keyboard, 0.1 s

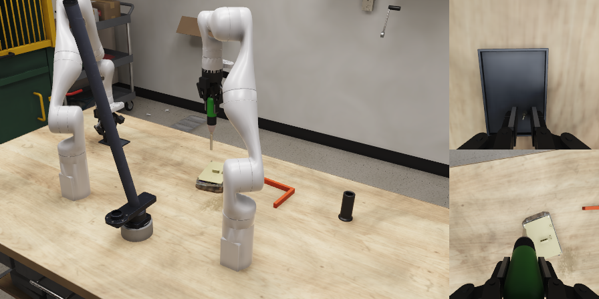R -32 644 1645, 0 100 2, 77 1 -64, 36. L -486 888 1875, 0 100 0, -50 0 -87, 16. Camera 917, 1 45 89, 100 -2 0

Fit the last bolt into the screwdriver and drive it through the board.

R> x10 L> r2
